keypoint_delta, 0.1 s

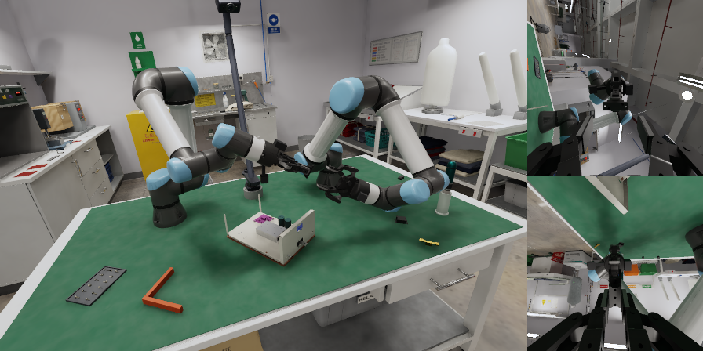R 99 305 778, 86 49 11, -12 0 99, 16. L 188 354 788, -88 -47 -11, 46 -88 7, 61. Camera 1360, -3 38 92, 100 8 0

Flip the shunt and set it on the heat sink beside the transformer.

R484491498496504515499504484 L540502496479518505495541498
